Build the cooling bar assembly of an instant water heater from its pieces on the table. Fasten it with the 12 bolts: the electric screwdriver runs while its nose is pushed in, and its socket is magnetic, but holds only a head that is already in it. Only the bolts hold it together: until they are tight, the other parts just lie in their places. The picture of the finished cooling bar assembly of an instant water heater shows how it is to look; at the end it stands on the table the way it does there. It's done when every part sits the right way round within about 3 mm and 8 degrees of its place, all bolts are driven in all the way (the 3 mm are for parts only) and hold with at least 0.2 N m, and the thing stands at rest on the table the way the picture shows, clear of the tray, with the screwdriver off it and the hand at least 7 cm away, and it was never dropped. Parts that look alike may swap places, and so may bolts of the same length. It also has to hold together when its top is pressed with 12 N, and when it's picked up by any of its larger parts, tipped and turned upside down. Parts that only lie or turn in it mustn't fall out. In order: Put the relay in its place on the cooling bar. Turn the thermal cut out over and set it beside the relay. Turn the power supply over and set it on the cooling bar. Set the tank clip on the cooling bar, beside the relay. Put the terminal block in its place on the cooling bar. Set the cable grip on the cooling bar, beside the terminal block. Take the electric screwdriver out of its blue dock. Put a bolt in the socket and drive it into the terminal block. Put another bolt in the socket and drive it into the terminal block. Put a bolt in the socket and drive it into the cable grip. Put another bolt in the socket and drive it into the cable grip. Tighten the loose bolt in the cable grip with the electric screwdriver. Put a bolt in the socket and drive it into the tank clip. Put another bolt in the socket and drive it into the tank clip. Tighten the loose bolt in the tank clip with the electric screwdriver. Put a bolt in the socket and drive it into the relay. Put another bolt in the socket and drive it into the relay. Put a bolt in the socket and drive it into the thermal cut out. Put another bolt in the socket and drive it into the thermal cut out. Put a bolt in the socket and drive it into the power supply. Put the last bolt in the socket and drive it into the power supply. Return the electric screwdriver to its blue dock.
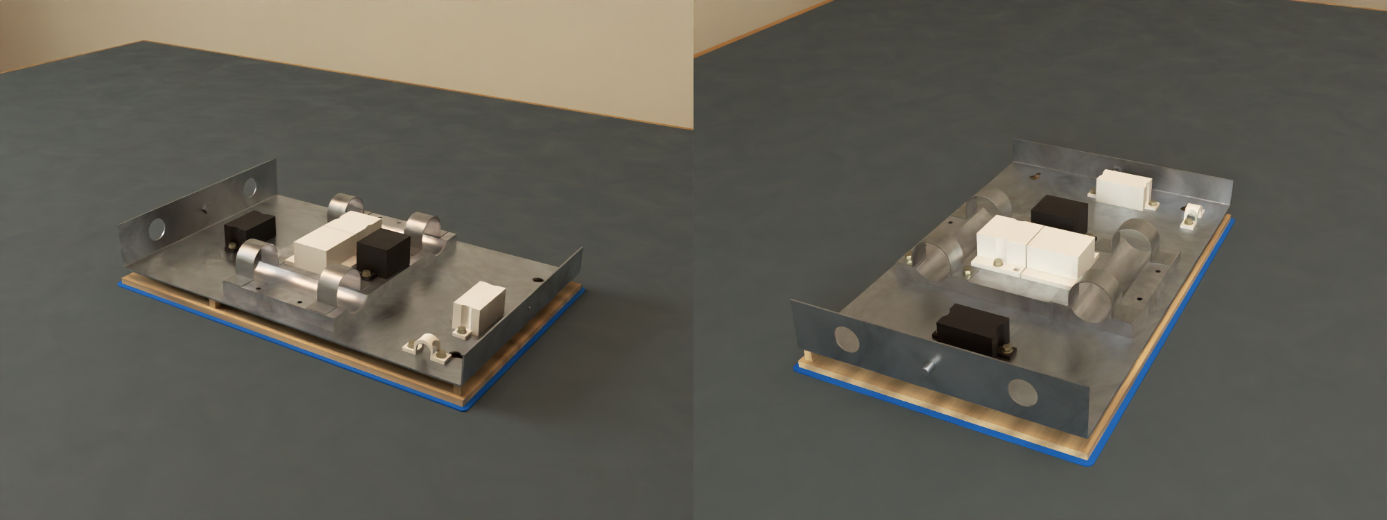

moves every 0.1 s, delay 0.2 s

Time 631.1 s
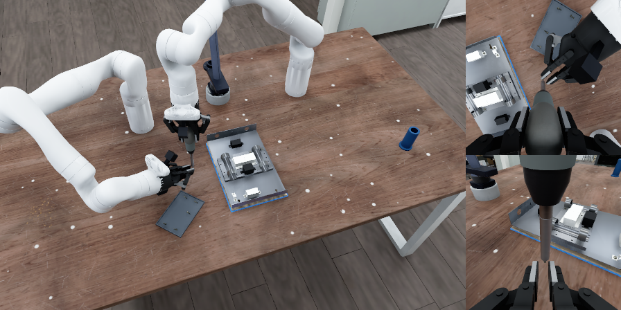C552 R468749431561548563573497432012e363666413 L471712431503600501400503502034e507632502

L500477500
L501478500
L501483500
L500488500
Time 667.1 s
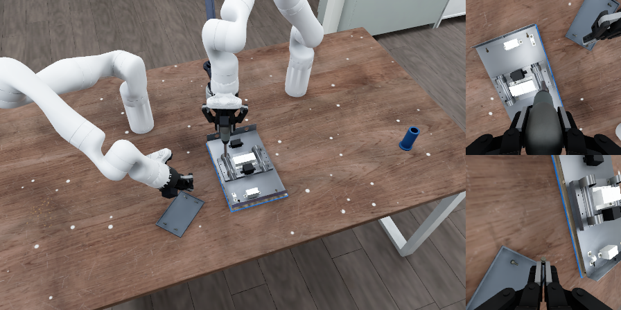C552 R468755419548581533587450497002e366651419 L495709438504600501400504501034e520616513

R499496516527515504500 L461499490
R498496515527515505500 L470500492
R499496516526513506500 L481501494
R499496515524511506500 L489500496
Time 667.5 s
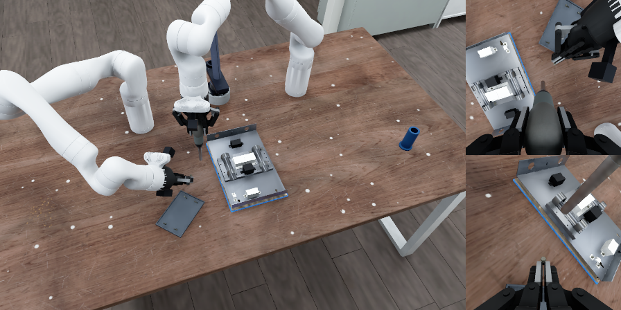C552 R468751425555568548583462459002e363659416 L476708433504600501400504502034e510627505

R500497513521509505500 L495499498
R499498509517507505500
R499499506512504504500
R500500504507502502500
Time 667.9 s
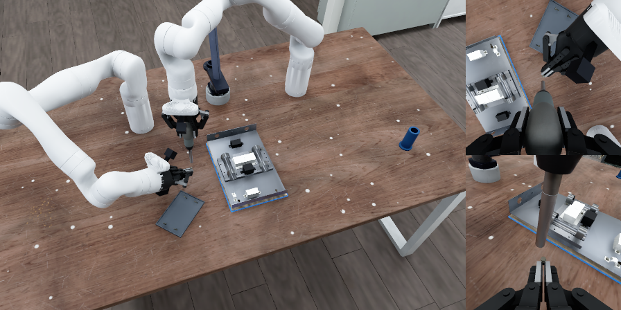C552 R468749430560553560576487436002e362665414 L470708431503600501400503502034e508632502

L500499500
hold
hold
hold
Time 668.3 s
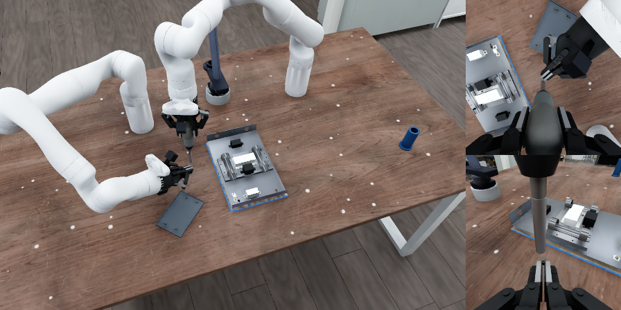C552 R468749432560548564573498432002e363667413 L470708431503600501400503502034e508631502

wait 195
L500501499
L500505497
L500507497
L501507498
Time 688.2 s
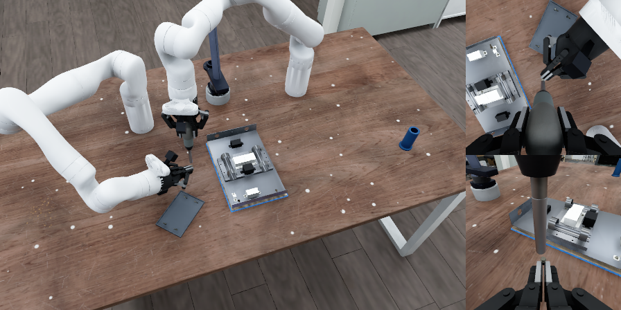C552 R468749432560548564573498432002e363667413 L470708431503600501400503502034e508631502

R499499500 L500504500
L500503500
L500502501
L502501500
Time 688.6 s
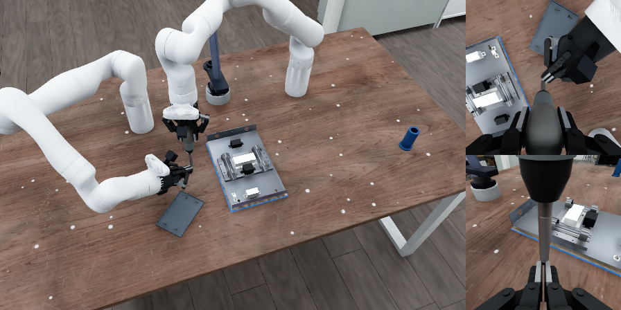C552 R468749432560548564573498432002e363667413 L470711430503600501400503502034e507632501

hold
L501500501
L500500501
L498500501
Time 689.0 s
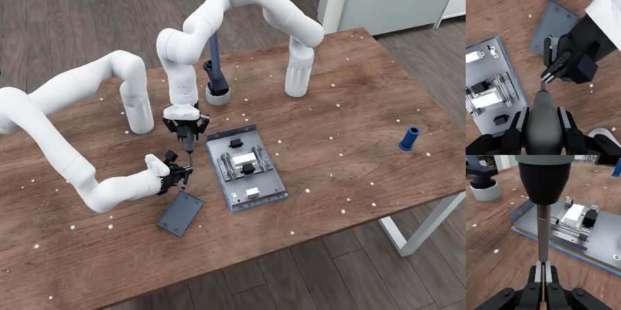C552 R468749432560548563573498432002e363667413 L470712431502600501400502502034e508632502

L498500499
L499500498
L501500498500497501500
L502500499500491501500
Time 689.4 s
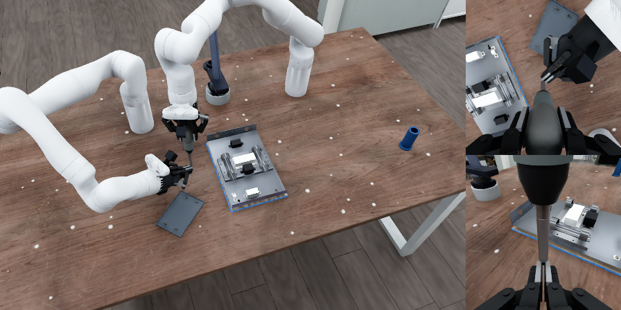C552 R468749432560548563573498432002e363667413 L470712431503600501400503502034e507632501

L501500501500484500500
L501500501500478499500
L500500501499475499500
L500501500500474500500
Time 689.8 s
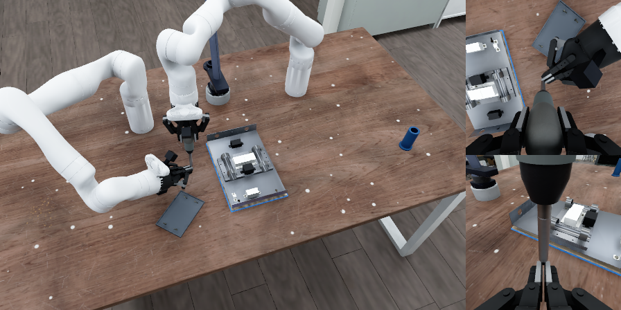C552 R468749432560548564573498432002e363667413 L471712431502600502402502481034e507632502

L500501500500474500500
L500501499500473499500e492506503
L500500500500473499500
L500500499500474499500
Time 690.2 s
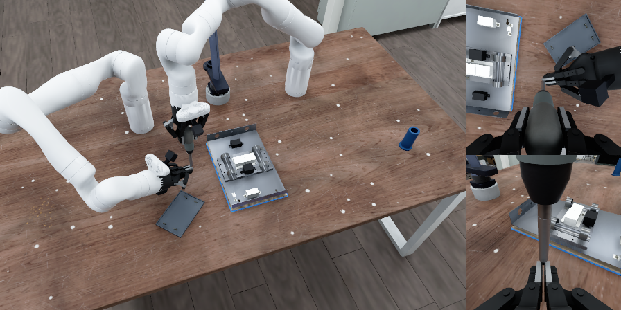C552 R468749432560548563573498432002e363667413 L471712432501600503414502449034e506633502

L500500499499474500500
L500501500499474500500
L500500500500474500500
L500500500500474500500
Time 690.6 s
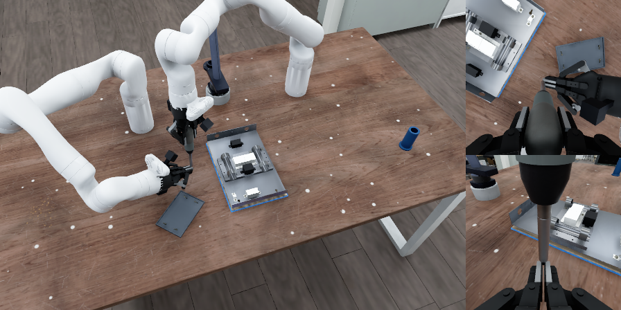C552 R468749432560548563573498432002e363667413 L471712433500600503440502420034e503635503

L500499500500473499500
L500499500499473500500
L501500499500474500500
L501500500500474500500e494505502
